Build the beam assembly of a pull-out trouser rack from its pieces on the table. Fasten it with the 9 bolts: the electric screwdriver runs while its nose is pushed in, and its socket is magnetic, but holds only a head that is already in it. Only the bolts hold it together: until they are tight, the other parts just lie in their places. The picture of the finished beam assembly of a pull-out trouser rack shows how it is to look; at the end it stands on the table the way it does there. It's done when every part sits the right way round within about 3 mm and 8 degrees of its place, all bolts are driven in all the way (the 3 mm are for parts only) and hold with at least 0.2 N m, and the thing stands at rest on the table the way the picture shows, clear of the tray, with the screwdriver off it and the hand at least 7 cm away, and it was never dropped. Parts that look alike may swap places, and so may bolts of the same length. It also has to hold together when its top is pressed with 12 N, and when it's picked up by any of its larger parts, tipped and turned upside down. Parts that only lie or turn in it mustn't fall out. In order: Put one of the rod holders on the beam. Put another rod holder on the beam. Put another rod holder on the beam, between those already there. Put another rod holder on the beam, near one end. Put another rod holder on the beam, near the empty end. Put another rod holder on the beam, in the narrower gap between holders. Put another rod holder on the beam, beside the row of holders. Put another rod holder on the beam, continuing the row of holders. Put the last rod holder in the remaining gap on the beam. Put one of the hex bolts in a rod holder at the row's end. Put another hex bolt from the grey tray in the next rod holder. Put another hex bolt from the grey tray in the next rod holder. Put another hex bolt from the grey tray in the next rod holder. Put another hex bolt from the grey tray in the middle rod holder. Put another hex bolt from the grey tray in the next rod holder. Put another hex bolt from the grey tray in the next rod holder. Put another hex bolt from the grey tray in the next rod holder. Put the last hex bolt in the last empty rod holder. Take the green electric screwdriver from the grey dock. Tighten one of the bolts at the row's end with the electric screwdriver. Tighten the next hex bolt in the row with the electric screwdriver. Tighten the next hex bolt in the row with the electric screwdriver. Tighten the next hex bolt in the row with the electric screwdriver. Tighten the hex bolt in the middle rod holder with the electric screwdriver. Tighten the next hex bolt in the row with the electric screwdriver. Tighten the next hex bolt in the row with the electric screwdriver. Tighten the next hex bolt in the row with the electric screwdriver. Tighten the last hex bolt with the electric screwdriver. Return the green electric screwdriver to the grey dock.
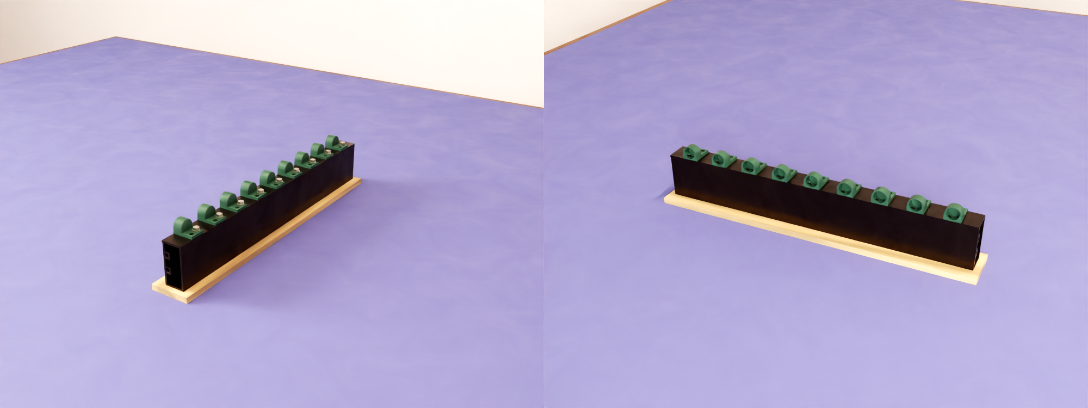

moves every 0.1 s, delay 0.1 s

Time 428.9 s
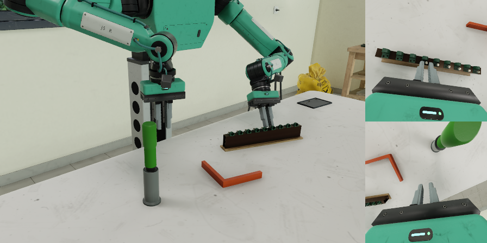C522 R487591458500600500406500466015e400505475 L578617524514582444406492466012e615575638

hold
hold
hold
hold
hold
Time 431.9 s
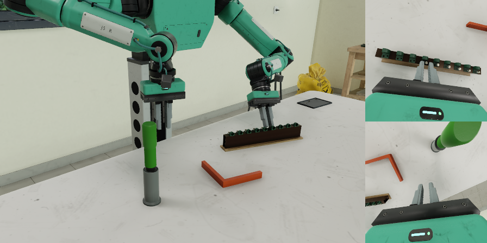C522 R487591458500600500406500466015e400505475 L578617524514582444406492466012e615575638

hold
hold
hold
hold
hold
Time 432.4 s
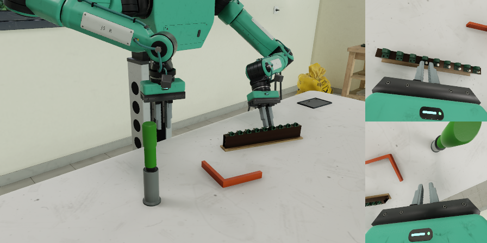C522 R487591458500600500406500466015e400505475 L578617524514582444406492466012e615575638

hold
hold
hold
hold
hold
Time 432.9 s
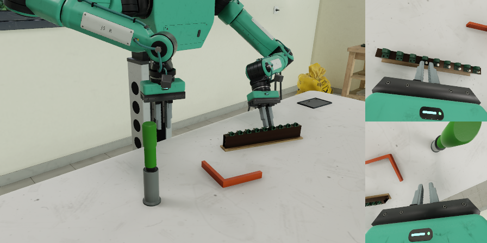C522 R487591458500600500406500466015e400505475 L578617524514582444406492466012e615575638

hold
hold
hold
hold
hold
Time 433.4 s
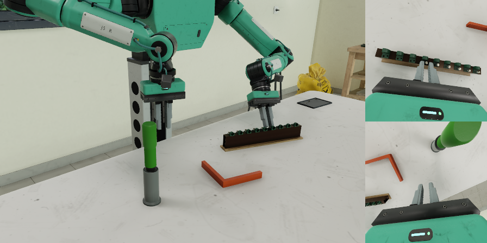C522 R487591458500600500406500466015e400505475 L578617524514582444406492466012e615575638

hold
hold
hold
hold
hold
